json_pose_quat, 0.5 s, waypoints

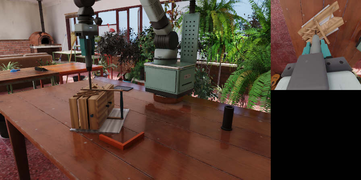R 541 -79 1096, 0 -1 -100, -98 -21 1, 35. Camera 1039 683 1165, -70 -66 -27, -68 73 -1
{"arm": {"position": [0.541, -0.079, 1.096], "rotation": [0.004, 0.778, -0.628, 0.000], "gripper": 0.035}}

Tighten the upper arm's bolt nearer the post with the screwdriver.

{"arm": {"position": [0.540, -0.078, 1.096], "rotation": [0.004, 0.852, -0.523, 0.001], "gripper": 0.000}}
